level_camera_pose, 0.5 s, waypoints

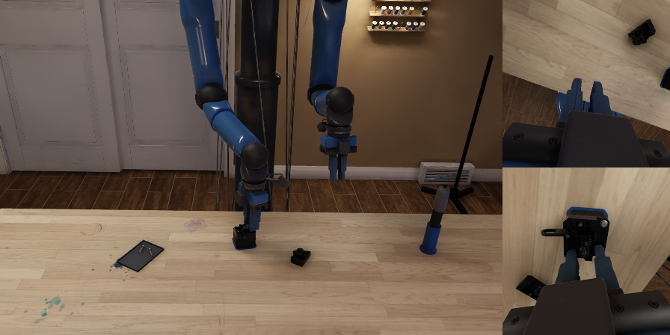R 23 812 1141, -1 100 -1, -46 1 89, 25. L 270 680 1204, 4 98 -21, -97 0 -22, 15. Base. Camera 877, 1 48 88, 100 -3 0
R506703535499600499454501589025 L568670551504598479403500478015 B500500500

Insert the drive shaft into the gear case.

R506696535499600499454501589025
